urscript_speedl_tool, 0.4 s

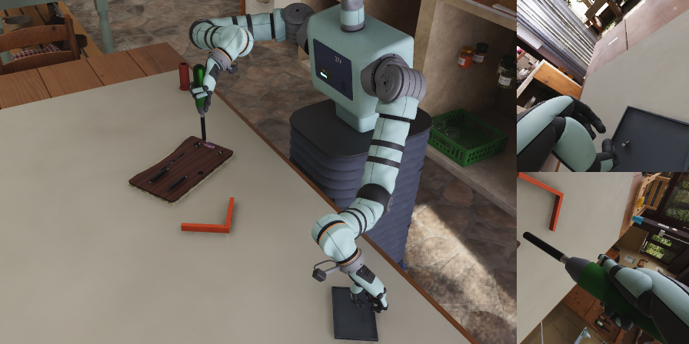R -193 682 1271, -88 46 -6, 15 17 -97, 0, tips 57 79 66, 17 28 69, 4 21 56. L 249 966 791, 3 100 -2, -89 4 46, 4, tips 15 -27 90, 15 -52 91, 5 -36 62. Base. Camera 1003, 0 59 80, 100 0 0

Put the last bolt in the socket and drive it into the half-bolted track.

speedl(in_tool([0.000, 0.000, 0.000, 0.00, 0.00, 0.00]), a=5) # right
rq_move(255) # right
set_thumb([0.000, 0.000, 0.000]) # right
set_index([0.000, 0.000, 0.000]) # right
set_middle([0.000, 0.000, 0.000]) # right
speedl(in_tool([0.005, 0.003, 0.020, 0.03, -0.01, -0.18]), a=5) # left
rq_move(243) # left
set_thumb([0.000, 0.000, 0.000]) # left
set_index([0.000, 0.000, 0.000]) # left
set_middle([0.000, 0.000, 0.000]) # left
set_base([0.000, 0.000, 0.000])
